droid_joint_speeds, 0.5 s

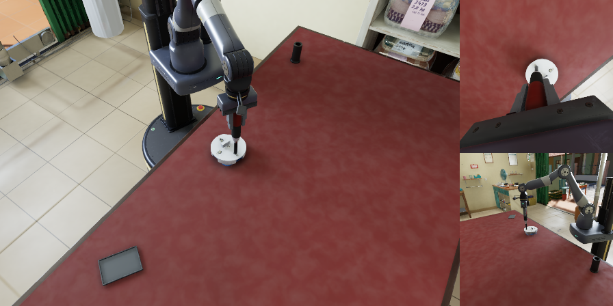R joints 11 41 62 0 77 -1, 588 -102 193, 0 0 -100, -17 -99 0, 31. Torso joints 430. Base. Camera 1190 -524 966, -52 34 -78, 55 84 0

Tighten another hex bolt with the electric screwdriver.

[0.00, 0.02, 0.02, 0.00, -0.03, 0.00, 1.00, 0.000, 0.000, 0.000, 0.000]
